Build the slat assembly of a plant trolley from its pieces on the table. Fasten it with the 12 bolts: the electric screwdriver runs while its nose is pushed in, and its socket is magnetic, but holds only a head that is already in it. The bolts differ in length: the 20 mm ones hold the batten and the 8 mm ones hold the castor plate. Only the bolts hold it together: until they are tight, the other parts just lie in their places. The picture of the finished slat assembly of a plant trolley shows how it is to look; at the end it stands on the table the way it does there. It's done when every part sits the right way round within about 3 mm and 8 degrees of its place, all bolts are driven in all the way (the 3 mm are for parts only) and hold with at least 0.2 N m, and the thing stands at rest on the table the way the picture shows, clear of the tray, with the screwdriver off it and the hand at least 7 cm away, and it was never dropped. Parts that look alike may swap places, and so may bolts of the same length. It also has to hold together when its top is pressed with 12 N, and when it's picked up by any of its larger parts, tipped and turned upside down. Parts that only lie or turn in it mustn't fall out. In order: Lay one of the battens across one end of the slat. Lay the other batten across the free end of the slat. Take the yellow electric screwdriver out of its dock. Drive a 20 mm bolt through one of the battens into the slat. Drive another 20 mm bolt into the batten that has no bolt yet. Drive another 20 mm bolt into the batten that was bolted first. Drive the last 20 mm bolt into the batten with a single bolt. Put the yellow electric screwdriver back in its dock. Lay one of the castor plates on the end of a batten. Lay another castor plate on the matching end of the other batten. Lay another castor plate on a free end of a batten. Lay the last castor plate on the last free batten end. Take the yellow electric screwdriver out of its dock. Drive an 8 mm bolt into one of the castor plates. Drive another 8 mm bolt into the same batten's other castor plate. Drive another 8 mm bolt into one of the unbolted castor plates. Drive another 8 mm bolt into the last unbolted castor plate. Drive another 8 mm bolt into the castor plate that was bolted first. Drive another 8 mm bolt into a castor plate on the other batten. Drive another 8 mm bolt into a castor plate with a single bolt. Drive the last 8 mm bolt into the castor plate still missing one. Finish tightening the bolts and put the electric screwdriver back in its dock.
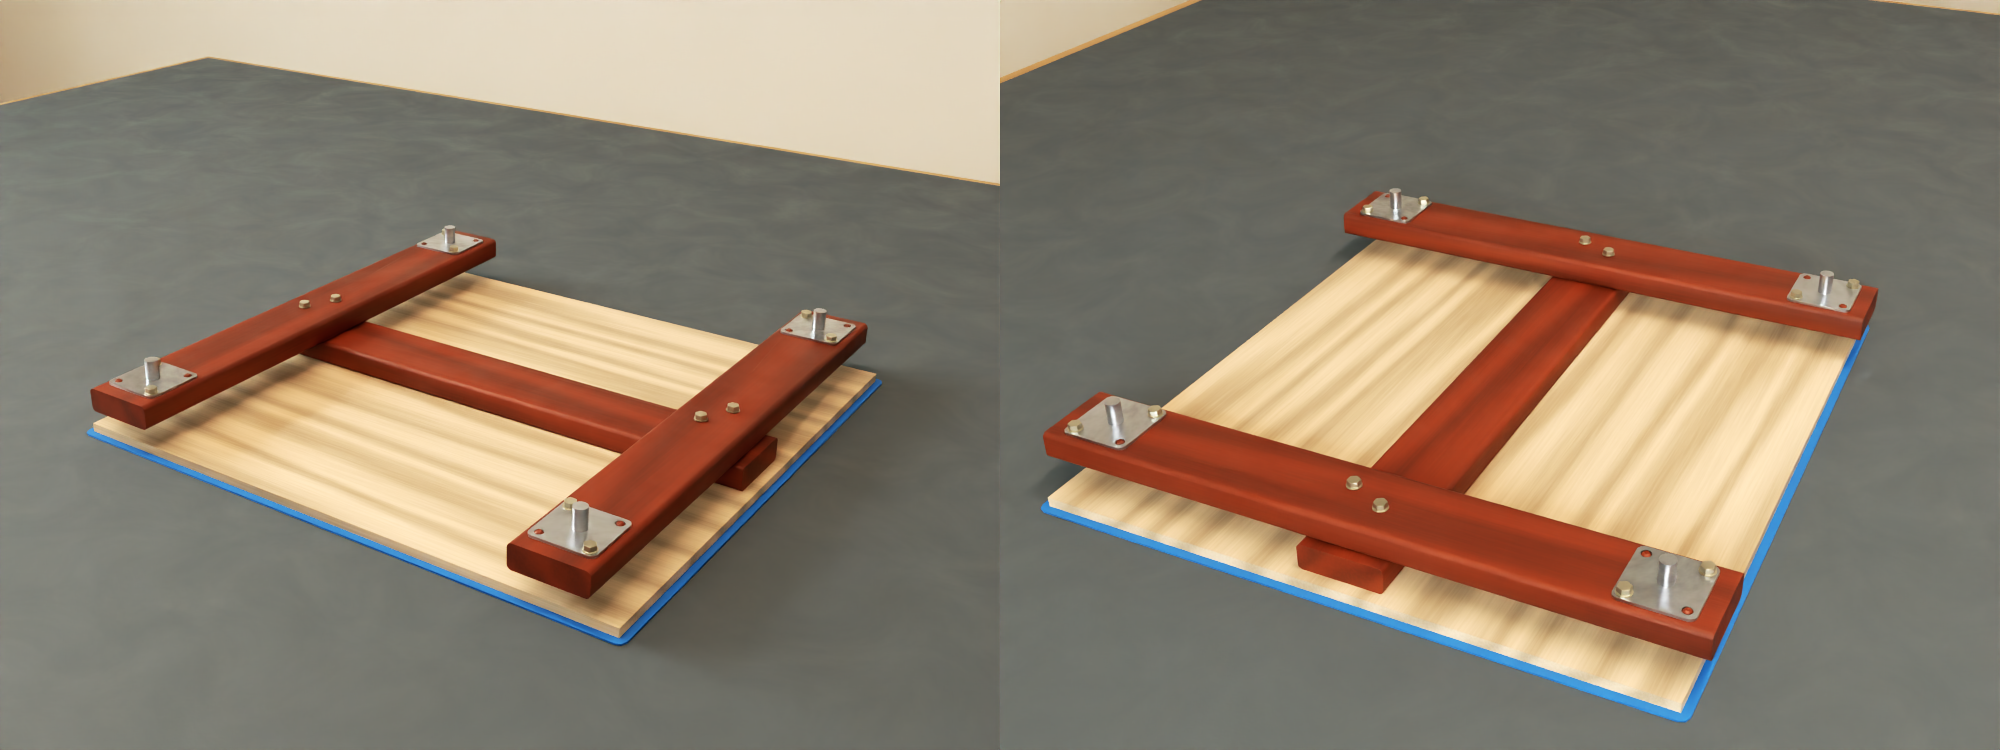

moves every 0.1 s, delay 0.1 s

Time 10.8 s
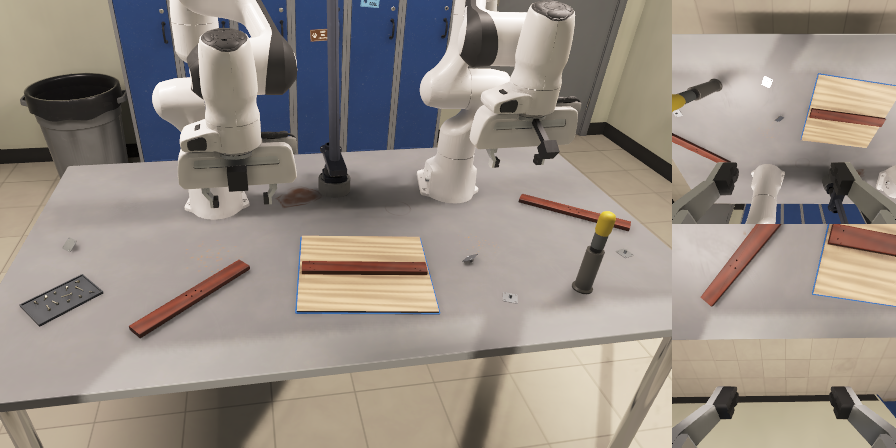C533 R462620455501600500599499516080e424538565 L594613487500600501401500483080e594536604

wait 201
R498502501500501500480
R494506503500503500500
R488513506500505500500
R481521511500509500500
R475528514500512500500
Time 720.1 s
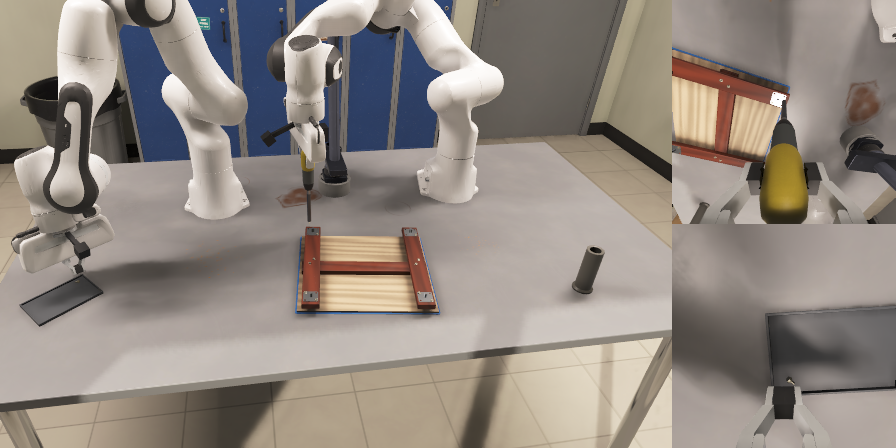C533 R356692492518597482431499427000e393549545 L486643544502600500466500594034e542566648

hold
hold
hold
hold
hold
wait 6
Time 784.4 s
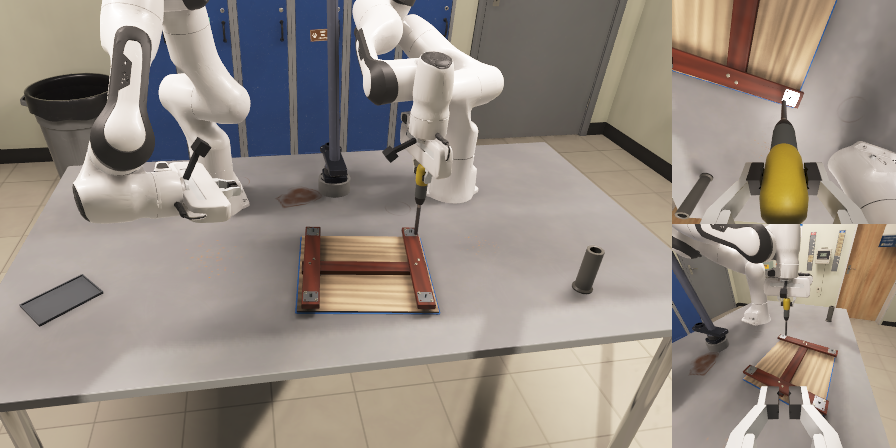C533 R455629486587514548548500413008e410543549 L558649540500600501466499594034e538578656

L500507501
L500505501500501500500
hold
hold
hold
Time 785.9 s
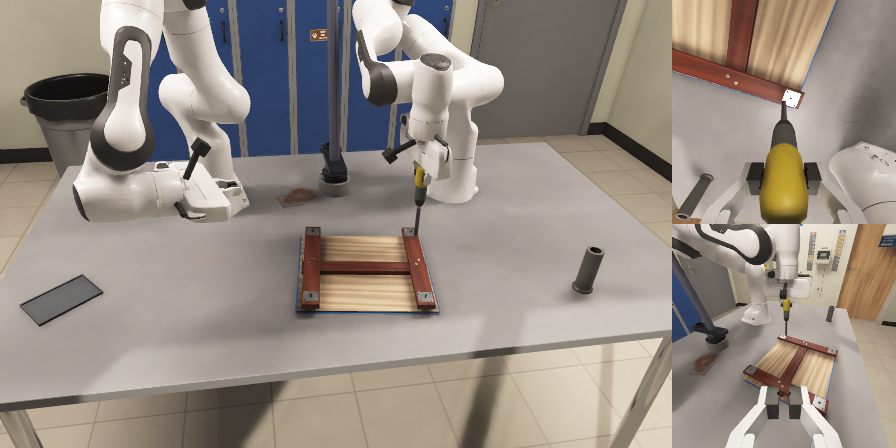C533 R455629486587514548548500413008e410543549 L558650540501600501466500594034e538578656

hold
L501503501
L501501500
L500499500
L500498500
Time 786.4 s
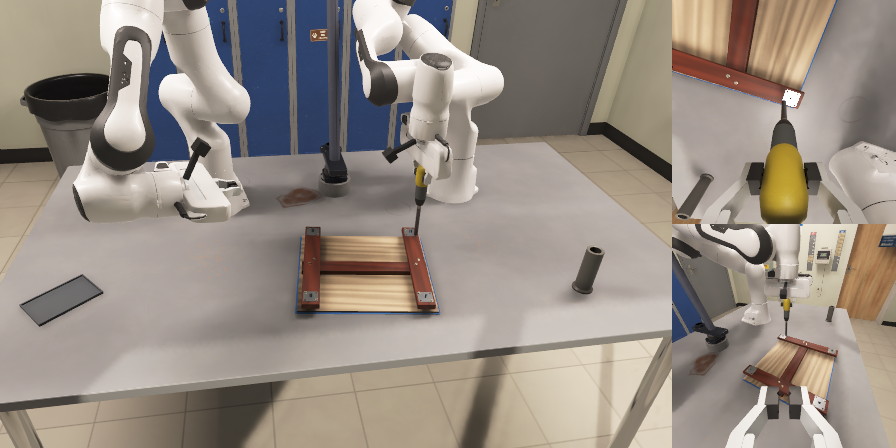C533 R455629486587514548548500413008e410543549 L558650539500600501466499594034e538577656

L500497501
L500496500
L499493500
L499490500
L496485500
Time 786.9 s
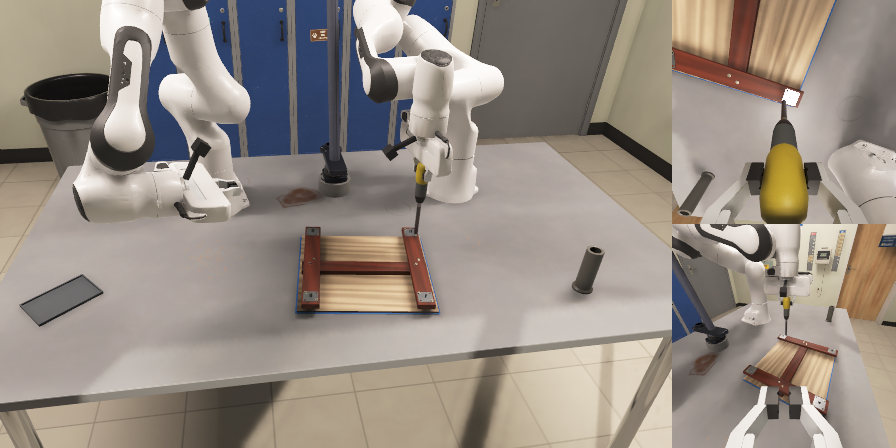C533 R455629486587514548548500413008e410543549 L558648540501600501466499594034e538578656

L489476500
L481467500
L475460499
L470459499
L467463499
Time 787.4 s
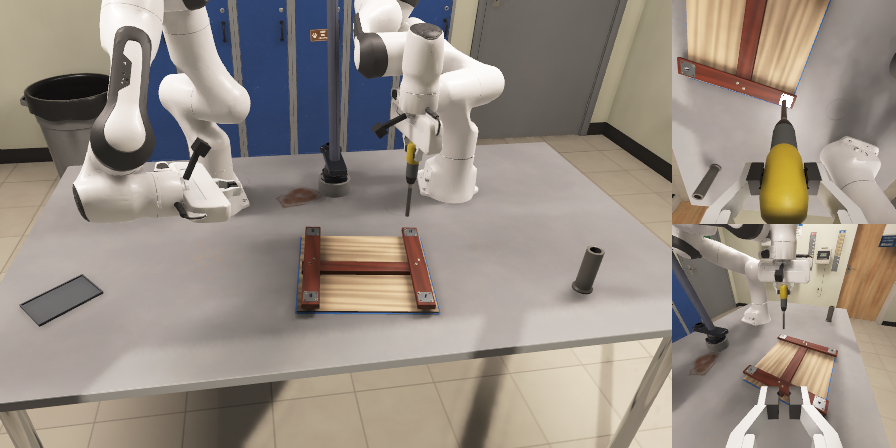C533 R455629486587514548548500413008e410543549 L547630539501600501466500594034e540578659

L463471499
L458481499
L454490500
L452497500500500500500
L451501499
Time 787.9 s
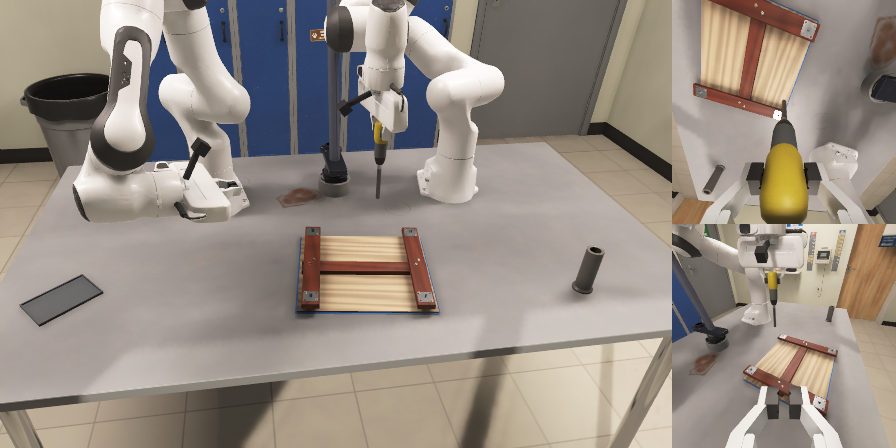C533 R455629486587514548548500413008e410543549 L525621539502600501466500594034e540577657

L452505499
L454511500e498493491
L458520500e503486490
L462527500e505482488
L466532500e505481485
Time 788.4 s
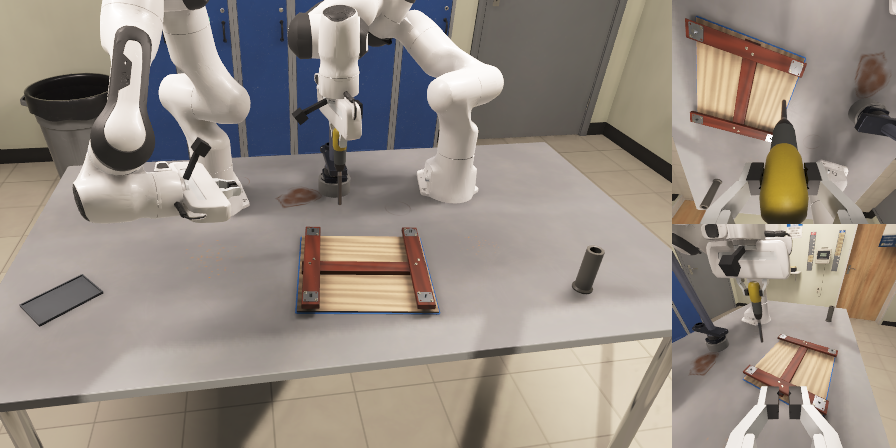C533 R455629486587514548548500412008e410543549 L502629538502600501466500594034e539572652

L472533500e502485485
L481530500e501488486
L489523500e501491489
L495514500
L499508500500500500500
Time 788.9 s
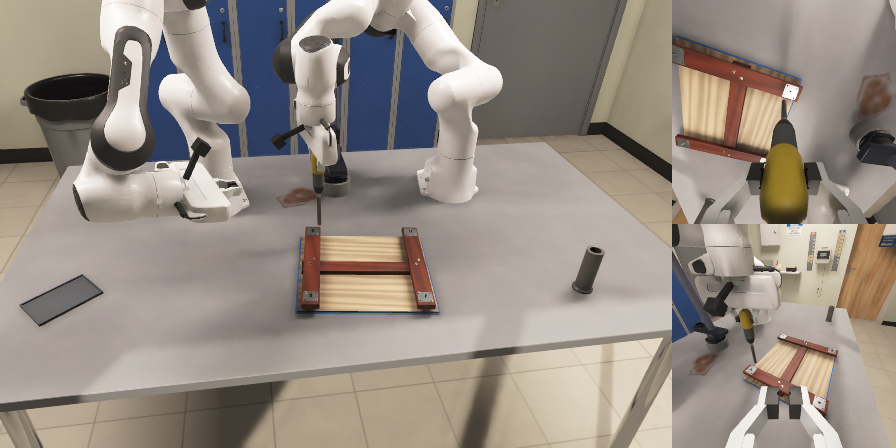C533 R455629486587514548548500412008e410543549 L493643538502600501466500594034e540567646

hold
hold
L500499500
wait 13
L499500500
L498503500
L498506499
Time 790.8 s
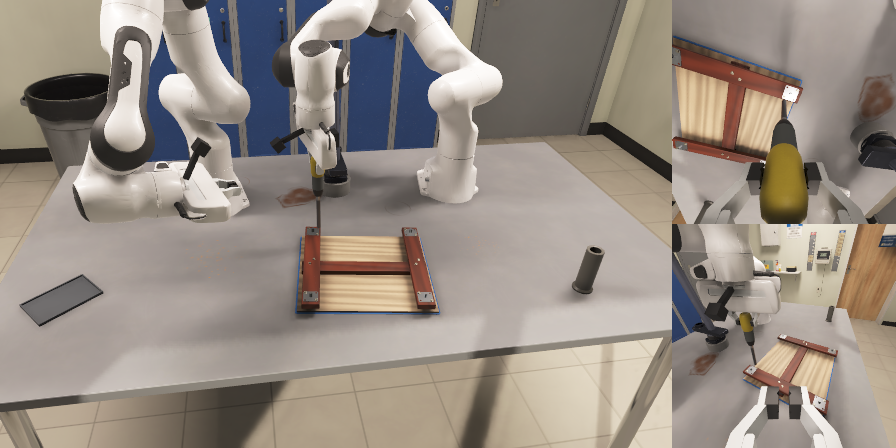C533 R455629486587514548548500413008e410543549 L493644538502600501466500594034e539567646

L498507499e500497495
L499507499e503493494
L499505500e504492494
L500504500
L500504500
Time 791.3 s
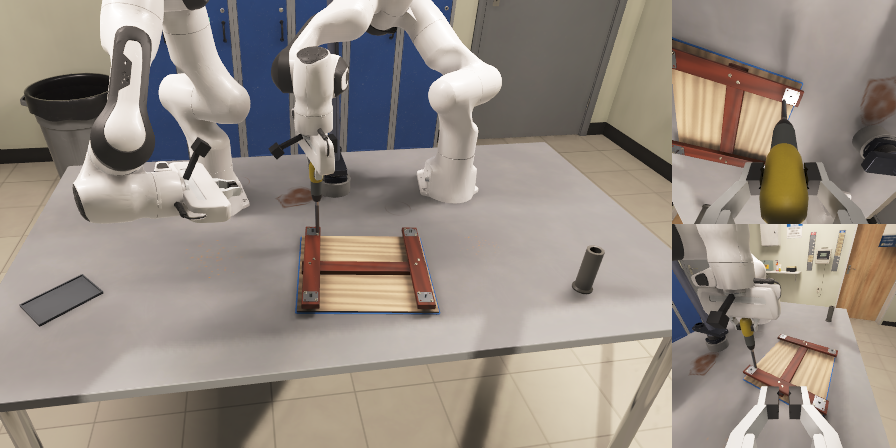C533 R455629486587514548548500413008e410543549 L492648538502600501466500594034e540565643

L501504501
L501504501
L501506501
L500507500
L500506500
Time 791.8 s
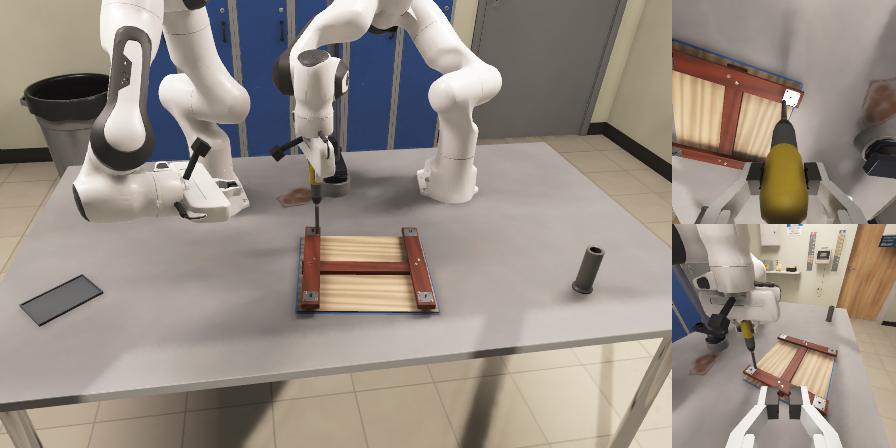C533 R455629486587514548548500413008e410543549 L492649538502600501466500594034e540565643

hold
hold
L501504501
hold
hold
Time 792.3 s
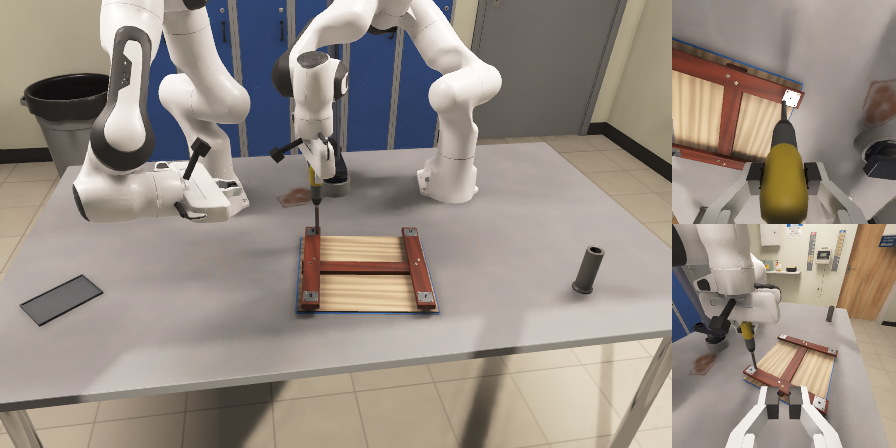C533 R455629486587514548548500413008e410543549 L492650538502600501465500594034e539566643

hold
hold
hold
hold
hold
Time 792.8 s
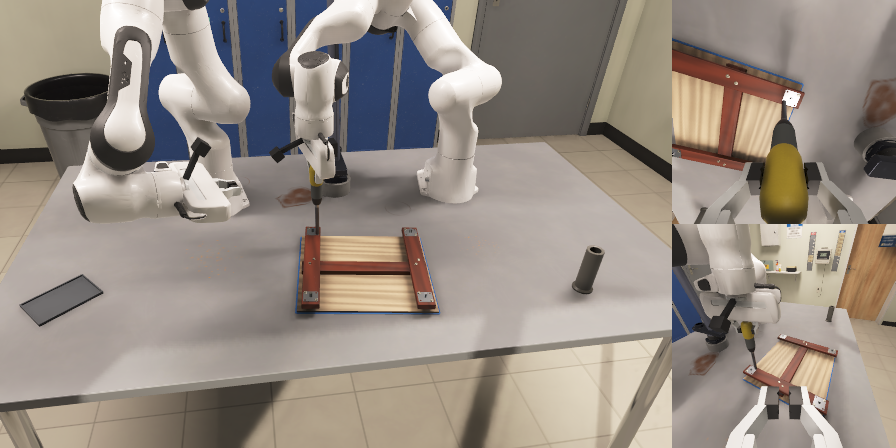C533 R455629486587514548548500413008e410543549 L492650538502600501466500594034e539565643

hold
hold
hold
hold
hold
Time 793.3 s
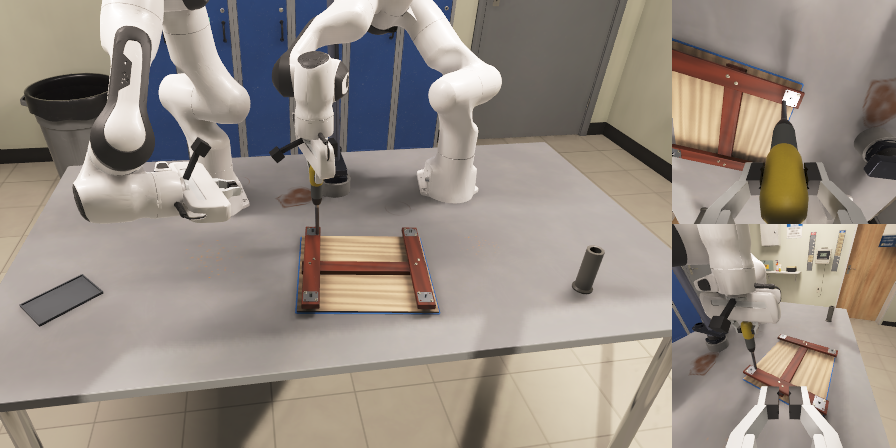C533 R455629486587514548548500413008e410543549 L492650538502600501466500594034e539565643

hold
hold
hold
hold
hold
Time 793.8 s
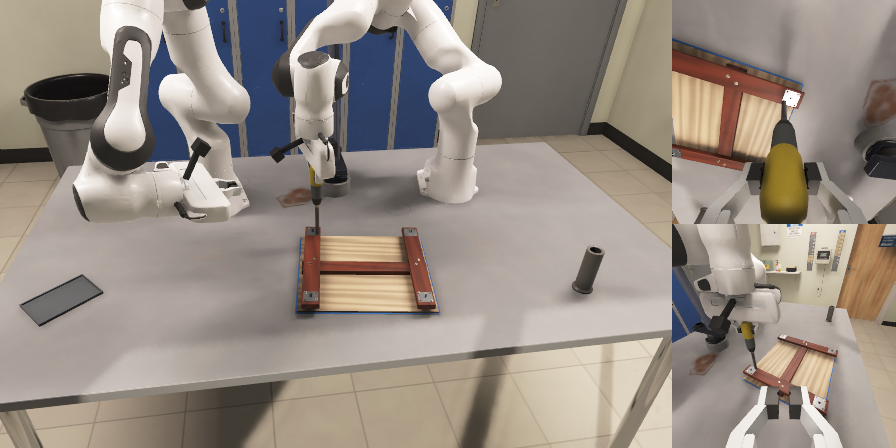C533 R455629486587514548548500413008e410543549 L492650538502600501466500594034e539565643

hold
hold
hold
hold
hold
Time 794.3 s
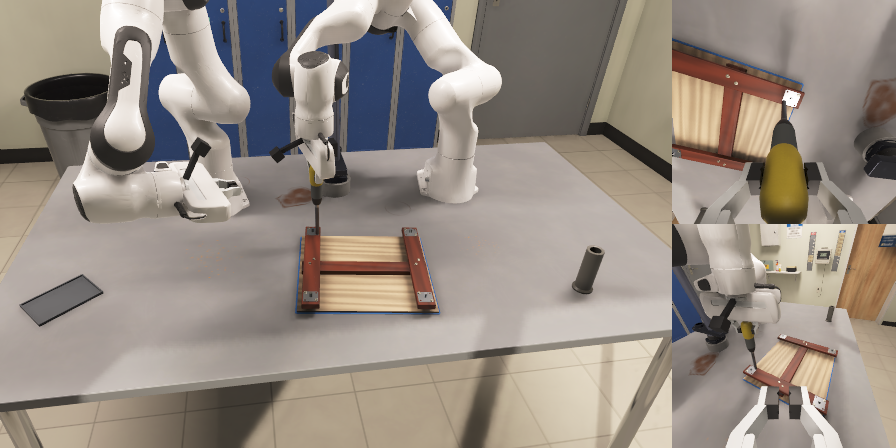C533 R455629486587514548548500413008e410543549 L492650538502600501466500594034e539565643

hold
hold
hold
hold
hold
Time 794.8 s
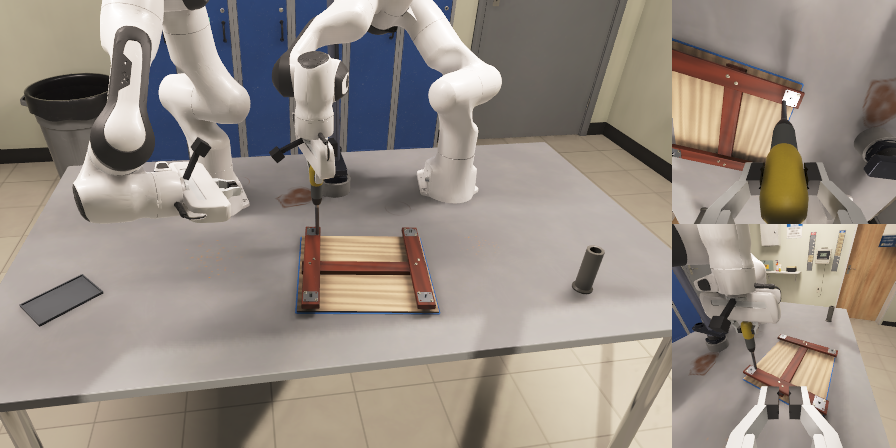C533 R455629486587514548548500413008e410543549 L492650538502600501466500594034e539565643

hold
hold
hold
hold
hold
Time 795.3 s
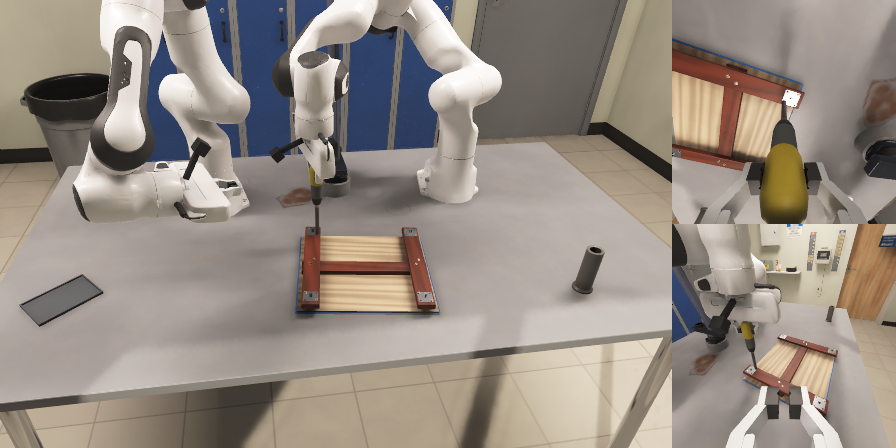C533 R455629486587514548548500413008e410543549 L492650538502600501466500594034e539565643

hold
hold
hold
hold
hold
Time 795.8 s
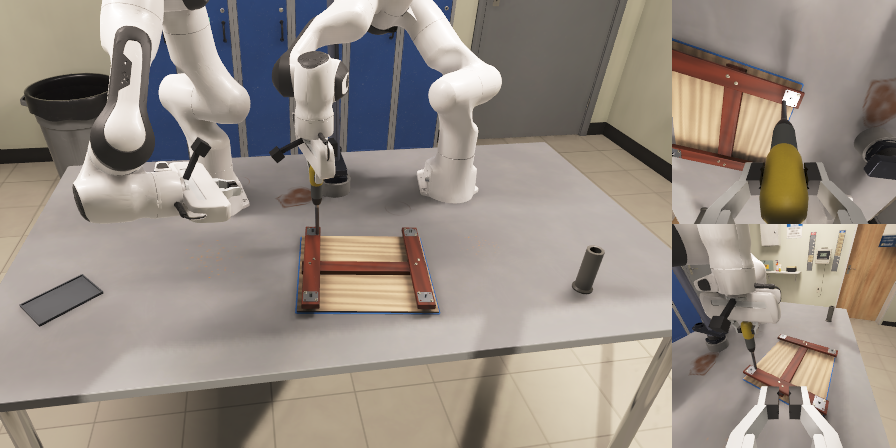C533 R455629486587514548548500413008e410543549 L492650538502600501466500594034e539565643

hold
hold
hold
hold
hold
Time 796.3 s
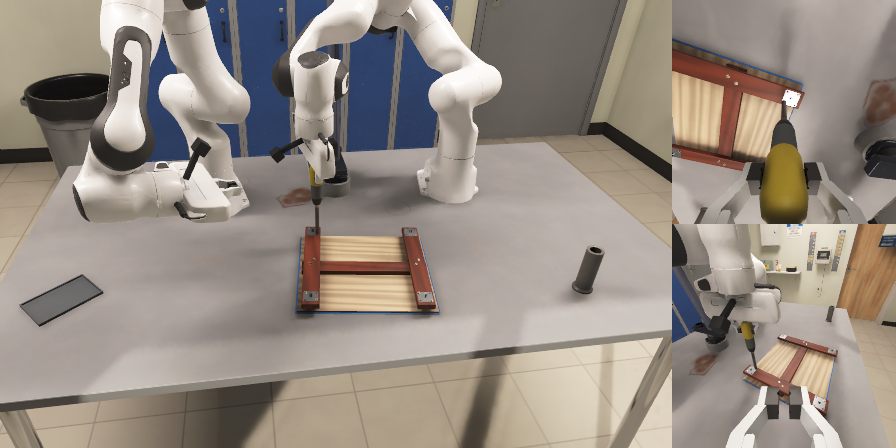C533 R455629486587514548548500413008e410543549 L492650538502600501466500594034e539565643

hold
hold
hold
hold
hold
